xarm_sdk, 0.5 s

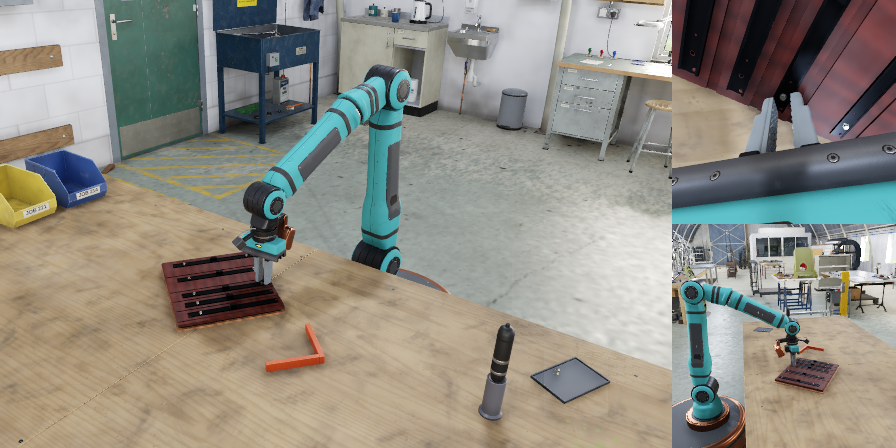R 593 -67 38, 2 -1 -100, 8 -100 1, 16. Base. Camera 1671 808 858, -77 -47 -43, -54 84 5
arm.set_servo_cartesian([592.7, -66.7, 37.9, 179.4, -0.9, 4.8])
arm.set_gripper_position(123)
base.move(0.0, 0.0, 0.0)

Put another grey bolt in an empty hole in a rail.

arm.set_servo_cartesian([587.3, -37.4, 63.0, 179.5, 0.9, 9.1])
